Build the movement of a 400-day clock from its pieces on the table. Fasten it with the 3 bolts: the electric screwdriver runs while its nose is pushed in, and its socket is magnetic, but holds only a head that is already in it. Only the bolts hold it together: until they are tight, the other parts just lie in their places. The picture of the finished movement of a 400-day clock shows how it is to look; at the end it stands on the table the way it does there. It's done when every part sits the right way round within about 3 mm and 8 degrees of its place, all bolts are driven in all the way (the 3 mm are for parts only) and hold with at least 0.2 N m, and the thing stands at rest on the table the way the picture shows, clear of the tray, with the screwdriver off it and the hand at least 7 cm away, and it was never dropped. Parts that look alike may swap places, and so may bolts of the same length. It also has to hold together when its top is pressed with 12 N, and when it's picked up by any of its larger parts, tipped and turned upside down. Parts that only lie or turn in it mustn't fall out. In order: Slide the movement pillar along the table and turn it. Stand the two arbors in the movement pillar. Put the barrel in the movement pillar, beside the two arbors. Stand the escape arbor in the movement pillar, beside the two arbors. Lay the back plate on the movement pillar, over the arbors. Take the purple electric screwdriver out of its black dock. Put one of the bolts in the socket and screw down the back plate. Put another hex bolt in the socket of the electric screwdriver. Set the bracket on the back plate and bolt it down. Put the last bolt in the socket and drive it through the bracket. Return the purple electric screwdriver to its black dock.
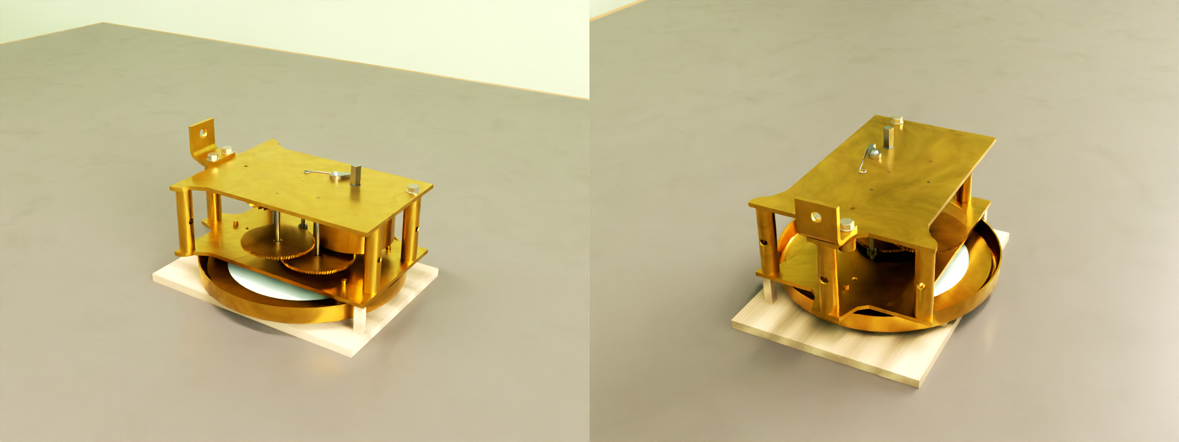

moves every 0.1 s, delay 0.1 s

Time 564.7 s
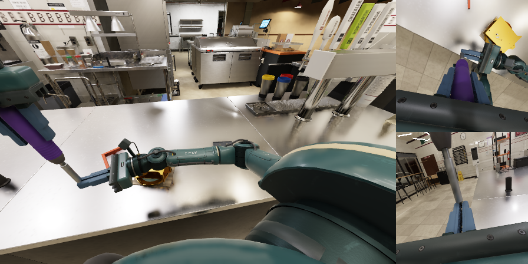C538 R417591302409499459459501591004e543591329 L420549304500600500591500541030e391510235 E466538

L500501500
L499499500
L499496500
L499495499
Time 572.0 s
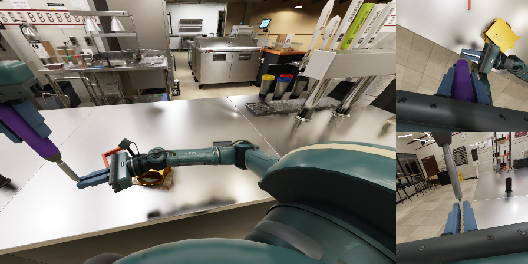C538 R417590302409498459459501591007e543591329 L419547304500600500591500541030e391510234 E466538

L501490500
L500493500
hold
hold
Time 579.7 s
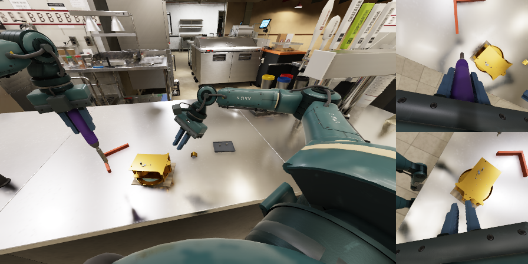C538 R483593342452585477429478567014e582546335 L414567335500600500591500541030e405522259 E466538

R542503527513490481500
R542503528512490481500
R542503528510490481500e501492499
R538502524509491483500
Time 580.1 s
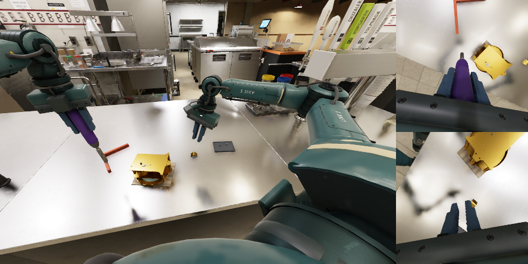C538 R502595355479597489416488553014e584544334 L414567335500600500591500541030e405522259 E466538

R531501520508493486500
R521501513505495490500
R511501507502497494500
R504500502
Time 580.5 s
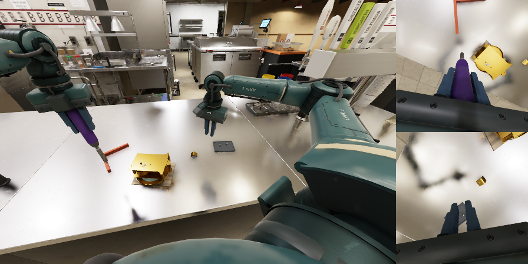C538 R514595362498600497411499545014e584542333 L414566335500600500591500541030e405522259 E466538

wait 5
R500500500
hold
hold
hold
hold
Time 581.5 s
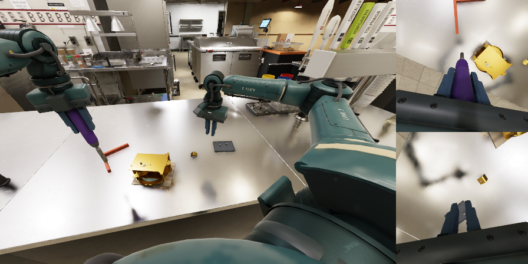C538 R514595363499600498410500544014e584541333 L414567335500600500591500541030e405522259 E466538

hold
R500500500
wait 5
B499498500
B496492500
B493483500
B489476500
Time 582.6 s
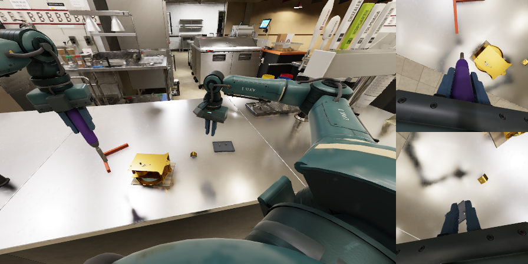C538 R515595363499600498410501544014e585542333 L414567335500600500591500541030e406522259 E466538

B487472500
B487472500
B489474500
B491480500
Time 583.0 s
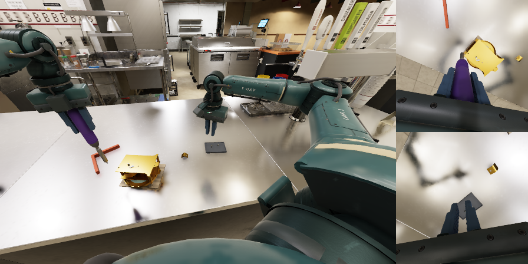C538 R514595363499600498410500544014e584542334 L414566335500600500591500541030e405522259 E466538

B495488500
hold
hold
hold
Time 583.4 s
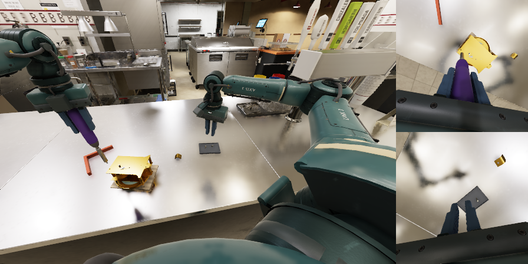C538 R514595363499600498410500544014e584542333 L414566335500600500591500541030e405522259 E466538

hold
hold
hold
hold
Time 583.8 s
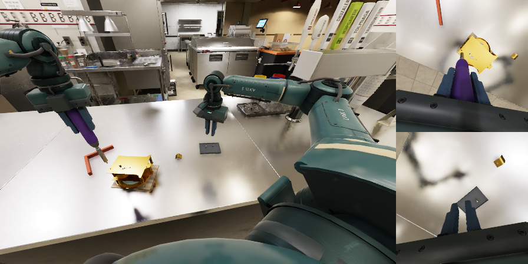C538 R514595363499600498410500544014e584542333 L414567335500600500591500541030e405522259 E466538

hold
hold
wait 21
L499500500
hold
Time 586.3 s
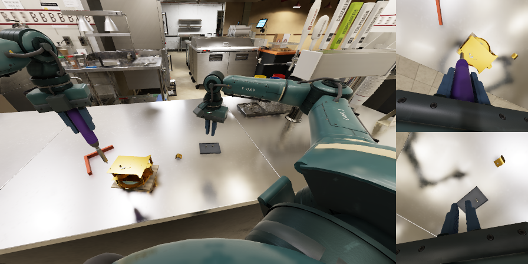C538 R514595363499600498410500544014e584542333 L414567335500600500591500541030e405522259 E466538

L498503500
L498507499
L498509499
L499508500
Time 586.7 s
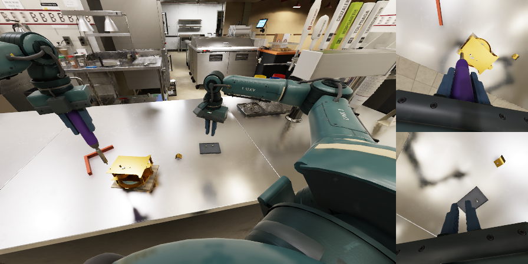C538 R514595363499600498410500544014e584542333 L413568335500600500591500541030e404523259 E466538

L500505501
L501503500
hold
hold
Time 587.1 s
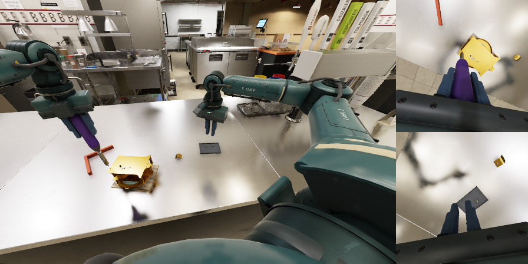C538 R514595363499600498410500544014e584542333 L413571335500600500591500541030e404524259 E466538

L500499500
hold
hold
hold
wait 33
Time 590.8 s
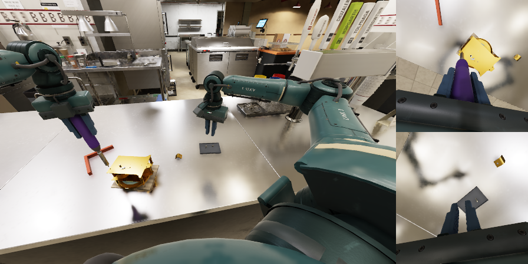C538 R514595363499600498410500544014e584542333 L413572335500600500591500541030e404524259 E466538

hold
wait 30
L500501500
L500503500
L500505500
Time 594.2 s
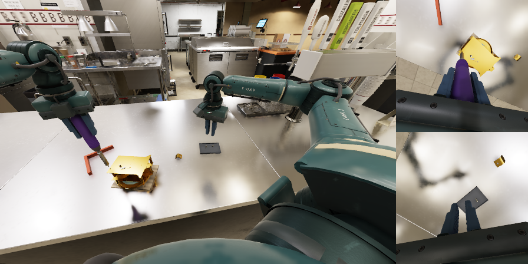C538 R514595363499600498410500544014e584542333 L413572335500600500591500541030e404524259 E466538

L500505501
L499503501
L499501500
hold
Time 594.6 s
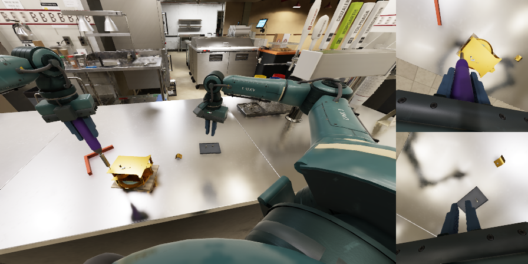C538 R514595363499600498410500544014e584542333 L413574335500600500591500541030e404526259 E466538

hold
hold
hold
hold
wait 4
